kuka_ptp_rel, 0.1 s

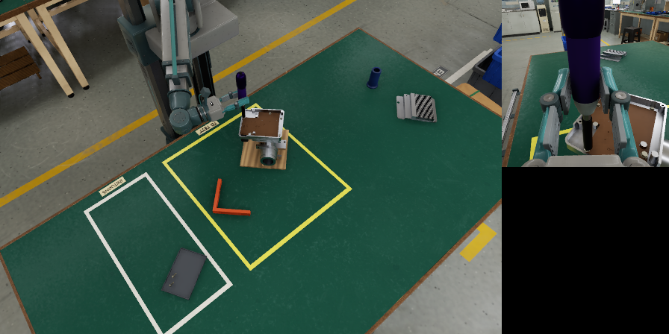R joints 33 74 27 27 89 -109 74, 523 -47 236, 25 97 7, 97 -25 0, 29. Torso joints 635. Base. Camera 1283 -552 1185, -45 31 -84, 62 78 -5

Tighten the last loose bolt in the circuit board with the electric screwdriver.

PTP_REL {A1 0.06, A2 -0.12, A3 -0.2, A4 -0.1, A5 -0.05, A6 -0.05, A7 -0.12}
GRIP(0.0)
